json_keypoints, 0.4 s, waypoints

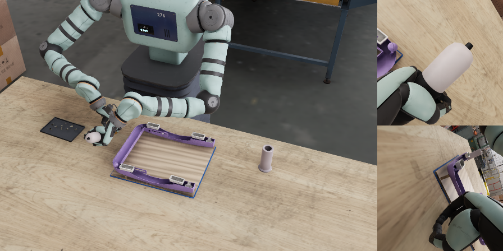R 398 -62 13, 29 2 -96, -8 100 0, 0, tips 15 33 91, 16 43 91, 6 38 53. L 549 -61 114, 25 -94 -23, -49 -32 81, 0, tips 13 -31 102, 17 -37 103, 4 -35 101. Base. Camera 1477 688 1132, -71 -28 -64, -37 93 1
{"right": {"points": [362.7, -64.0, 127.6, 398.7, -71.6, 13.0, 397.2, -51.6, 12.9], "thumb": [15.0, 32.9, 90.9], "index": [16.0, 43.1, 91.3], "middle": [5.7, 37.8, 52.7]}, "left": {"points": [519.5, 52.2, 141.2, 544.2, -64.1, 122.1, 553.9, -57.6, 105.9], "thumb": [12.8, -31.1, 101.9], "index": [17.4, -36.7, 103.1], "middle": [3.5, -35.4, 100.8]}, "base": [0.0, 0.0, 0.000]}

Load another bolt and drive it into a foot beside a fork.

{"right": {"points": [361.1, -53.5, 115.0, 399.8, -59.2, 1.1, 396.8, -39.4, 0.9], "thumb": [16.0, 44.0, 84.4], "index": [18.0, 32.7, 83.2], "middle": [5.6, 38.1, 53.3]}, "left": {"points": [538.1, 36.1, 105.3, 565.6, -78.3, 79.6, 572.6, -71.0, 62.4], "thumb": [18.9, -48.0, 94.9], "index": [14.3, -15.6, 89.1], "middle": [3.7, -35.2, 100.9]}}
